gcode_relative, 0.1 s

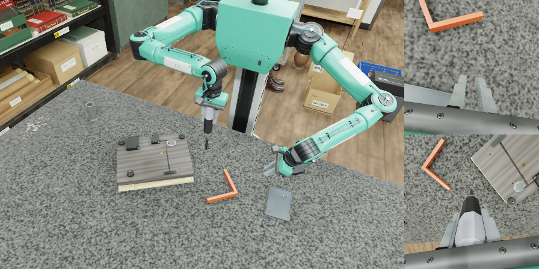R 578 2 1043, 0 0 -100, 9 -100 0, 32. L 548 270 840, 0 -51 -86, -97 -19 11, 18. Base. Camera 1359 272 1751, -67 -25 -69, -40 91 6

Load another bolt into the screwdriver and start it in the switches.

T1 G91 G1 X18.2 Y-11.3 Z-2.2 A0.0 B0.0 C0.0 S22.1
T2 G91 G1 X7.3 Y23.3 Z-4.6 A6.5 B0.6 C1.5 S18.3
